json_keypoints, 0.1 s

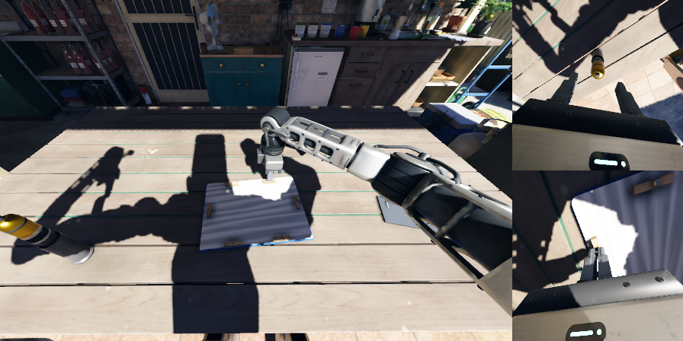R 504 -39 41, 0 1 -100, -100 -7 0, 5. L 257 460 242, 0 0 -100, -69 -72 0, 68. Base. Head 1 47. Camera 120 1 482, 68 1 -73, 2 -100 0
{"right": {"points": [503.7, -40.1, 161.4, 515.9, -38.6, 41.4, 491.4, -40.2, 41.4]}, "left": {"points": [258.0, 460.4, 361.8, 227.1, 428.5, 241.9, 287.9, 492.5, 241.7]}, "base": [0.0, 0.0, 0.000], "head": [0.016, 0.821]}

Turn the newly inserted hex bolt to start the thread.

{"right": {"points": [503.9, -40.0, 160.4, 523.2, -40.8, 40.5, 484.7, -39.5, 40.4]}, "left": {"points": [257.8, 460.4, 361.2, 226.9, 428.5, 241.3, 287.6, 492.4, 241.0]}, "head": [0.016, 0.819]}
